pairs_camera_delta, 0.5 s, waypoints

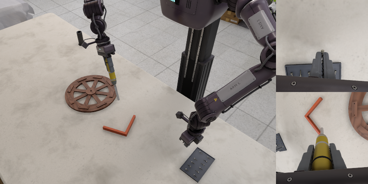R -136 -113 1133, 22 91 36, -48 -22 85, 30. L 229 240 1068, -8 64 77, 77 -45 46, 2. Base. Camera 1739, -1 -71 -70

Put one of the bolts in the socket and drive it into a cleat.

R: position x=-32 y=-18 z=+22 rotation rx=-2.5 ry=-10.8 rz=-4.5 grip=-29 | L: position x=-165 y=-104 z=+63 rotation rx=+16.8 ry=-9.3 rz=+12.5 grip=-2 | base forward=+0 left=+0 turn_left=+0.0
